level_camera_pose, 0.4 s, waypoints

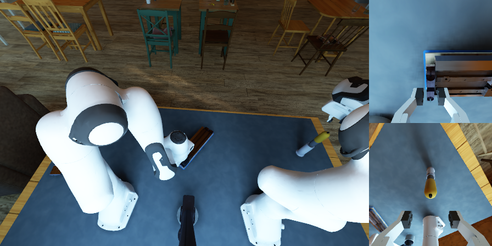R 722 601 427, 0 100 0, 68 0 -74, 58. L -25 859 349, 1 100 2, 63 -2 77, 21. Camera 904, 0 81 59, 100 0 0
R681650357500600500568500426058 L494715337501600502563498577021

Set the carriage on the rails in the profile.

L487704346501600502561498579075
